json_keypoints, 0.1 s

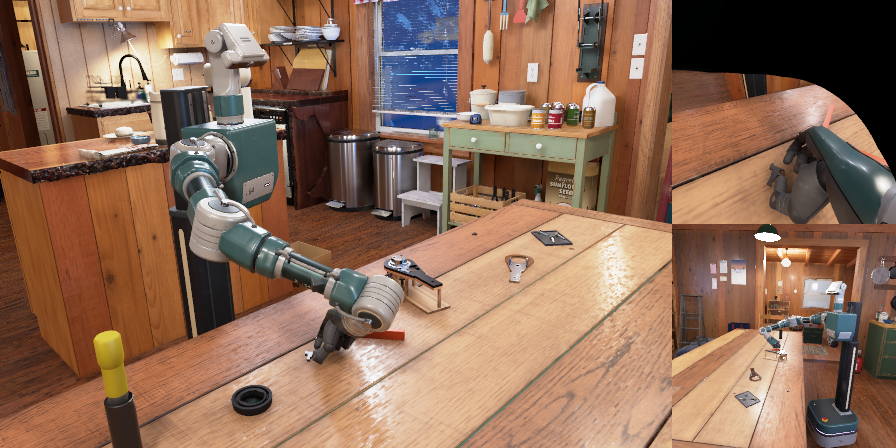R 470 -325 2, -48 -24 -84, -45 89 0, 9, tips 18 29 107, 18 63 108, 7 43 70, -9 41 62, -22 40 55. Base. Camera 966 -1110 558, -46 83 -30, 88 48 -4
{"arm": {"points": [527.9, -295.6, 102.6, 476.3, -337.7, 1.7, 463.3, -312.1, 1.8], "thumb": [18.1, 29.3, 106.7], "index": [17.9, 62.7, 107.8], "middle": [6.5, 43.4, 69.9], "ring": [-9.5, 40.6, 62.5], "little": [-21.6, 40.3, 55.1]}, "base": [0.0, 0.0, 0.000]}

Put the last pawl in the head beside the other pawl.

{"arm": {"points": [528.1, -295.4, 103.6, 477.1, -338.6, 2.7, 463.0, -311.0, 2.8], "thumb": [17.1, 27.9, 106.7], "index": [17.0, 65.5, 107.8], "middle": [6.5, 43.5, 73.3], "ring": [-9.5, 39.9, 65.3], "little": [-21.6, 40.3, 56.9]}}
